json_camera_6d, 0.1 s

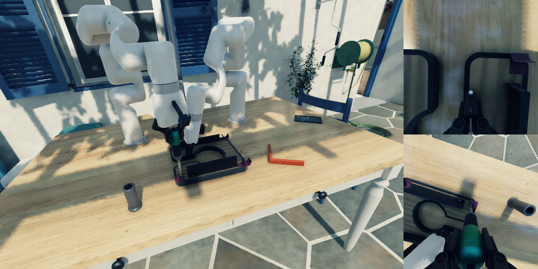R -92 2 611, 8 88 46, -84 31 -45, 36. L -58 66 829, -14 91 39, -29 -42 86, 2. Camera 487, -8 -89 -46
{"right": {"position": [-0.092, 0.002, 0.611], "rotation": [0.542, 0.349, -0.765, -0.837, 0.309, -0.452], "gripper": 0.036}, "left": {"position": [-0.058, 0.066, 0.829], "rotation": [-0.949, -0.006, -0.317, -0.285, -0.417, 0.863], "gripper": 0.002}}

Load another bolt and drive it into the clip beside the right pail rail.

{"right": {"position": [-0.093, -0.001, 0.609], "rotation": [0.542, 0.349, -0.765, -0.837, 0.309, -0.452], "gripper": 0.000}, "left": {"position": [-0.056, 0.067, 0.828], "rotation": [-0.948, -0.003, -0.317, -0.287, -0.417, 0.862], "gripper": 0.000}}
